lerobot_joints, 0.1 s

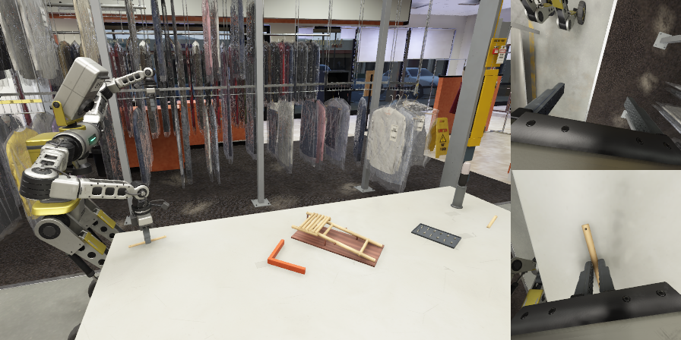R joints 70 85 -91 110 81 -71 12, 345 -410 15, 0 1 -100, 25 -97 0, 11. L joints -7 128 23 80 127 -108 7, 360 439 416, 0 0 -100, -1 100 0, 110. Torso joints 345. Base. Camera 524 -1428 630, 23 91 -34, 97 -25 -2
{"right_j1.pos": 69.9, "right_j2.pos": 84.8, "right_j3.pos": -91.4, "right_j4.pos": 110.2, "right_j5.pos": 80.6, "right_j6.pos": -70.6, "right_j7.pos": 12.4, "right_grip.pos": 10, "left_j1.pos": -6.7, "left_j2.pos": 128.1, "left_j3.pos": 23.4, "left_j4.pos": 79.8, "left_j5.pos": 126.7, "left_j6.pos": -108.1, "left_j7.pos": 6.6, "left_grip.pos": 100, "t1.pos": 345.2, "forward.pos": 0.0, "left.pos": 0.0, "turn_left.pos": 0.0}

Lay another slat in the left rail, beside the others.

{"right_j1.pos": 70.2, "right_j2.pos": 85.1, "right_j3.pos": -91.0, "right_j4.pos": 110.6, "right_j5.pos": 80.9, "right_j6.pos": -71.2, "right_j7.pos": 12.3, "right_grip.pos": 9, "left_j1.pos": -6.7, "left_j2.pos": 128.1, "left_j3.pos": 23.4, "left_j4.pos": 79.8, "left_j5.pos": 126.7, "left_j6.pos": -108.1, "left_j7.pos": 6.6, "left_grip.pos": 100, "t1.pos": 345.2, "forward.pos": 0.0, "left.pos": 0.0, "turn_left.pos": 0.0}
